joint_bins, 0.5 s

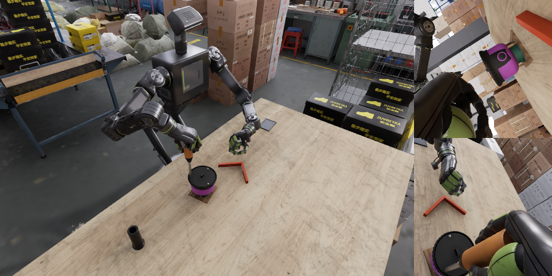R joints 45 68 -13 97 97 -91 -29, 445 -377 274, 1 3 -100, 65 76 3, 28, tips 14 24 124, 23 67 125, 6 67 125, -10 43 56, -21 41 51. L joints 45 12 -55 76 -66 37 23, 539 -148 140, 70 -70 -14, 71 70 -2, 0, tips 18 -39 105, 19 -51 107, 7 -45 64, -10 -42 57, -22 -41 52. Torso joints 384. Base. Camera 950 -818 884, -52 57 -64, 74 67 -1

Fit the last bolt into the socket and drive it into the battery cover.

131 126 126 127 126 127 129 35 128 128 128 128 128 128 128 128 128 128 128 128 128 128 128 128 128 128 128 128 128 128 0 128 128 128 128 128 128 128 128 128 128 128 128 128 128 128 128 128 128 128
